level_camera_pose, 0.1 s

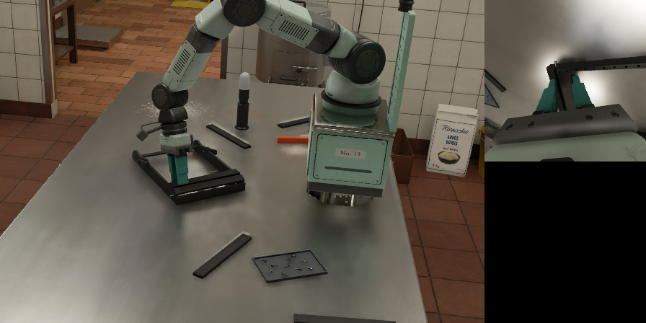R -119 822 1630, 15 96 -25, -49 29 82, 30. Camera 874, 3 42 91, 100 -6 0
R470706657515596475451529582030

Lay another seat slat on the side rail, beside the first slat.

R470704657
